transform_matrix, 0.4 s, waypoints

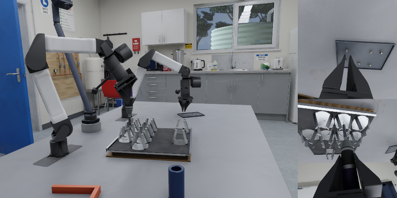R 256 -91 179, 47 25 -84, -47 88 0, 33. L 401 432 35, 3 -8 -100, 90 44 -1, 10. Camera 672 -941 344, -34 93 -16, 94 34 -3
right matrix: -0.746 -0.468 0.474 0.256 -0.393 0.884 0.255 -0.091 -0.538 0.004 -0.843 0.179; gripper: 0.033
left matrix: -0.439 0.898 0.029 0.401 0.895 0.440 -0.081 0.432 -0.085 -0.009 -0.996 0.035; gripper: 0.010

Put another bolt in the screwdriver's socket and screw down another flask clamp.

right matrix: -0.746 -0.468 0.473 0.259 -0.393 0.884 0.254 -0.089 -0.537 0.004 -0.844 0.171; gripper: 0.023
left matrix: -0.439 0.898 0.030 0.401 0.894 0.440 -0.080 0.432 -0.086 -0.008 -0.996 0.036
